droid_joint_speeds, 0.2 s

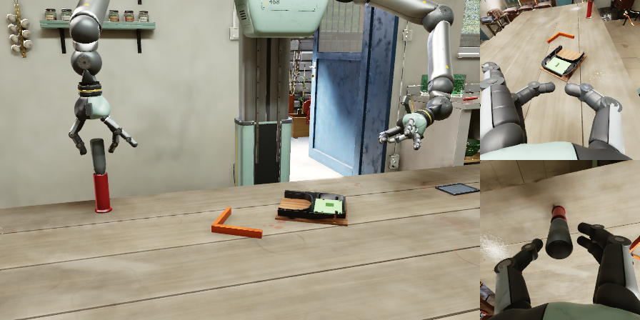R joints 88 91 -124 86 -54 4 1, 310 -637 948, -1 3 -100, 10 100 3, 56, tips 0 -38 144, 23 36 146, 0 36 146, -23 103 129. L joints 51 62 -107 87 3 43 119, 441 197 942, 16 -91 -38, -97 -8 -21, 14, tips 0 16 129, 23 -95 136, 0 -15 131, -23 -103 129. Torso joints 927. Base. Camera 1482 -562 1211, -93 27 -26, 28 96 0

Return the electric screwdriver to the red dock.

[0.18, 0.24, 0.35, 0.18, -0.53, -0.12, -0.10, 0.55, 0.000, 0.000, 0.000, 0.000, 0.000, 0.000, 0.000, 0.000, 0.000, 0.000, 0.000, 0.000, 0.00, 0.00, 0.00, 0.00, 0.00, 0.00, 0.00, 0.89, 0.000, 0.000, 0.000, 0.000, 0.000, 0.000, 0.000, 0.000, 0.000, 0.000, 0.000, 0.000, 0.000, 0.000, 0.000, 0.00]
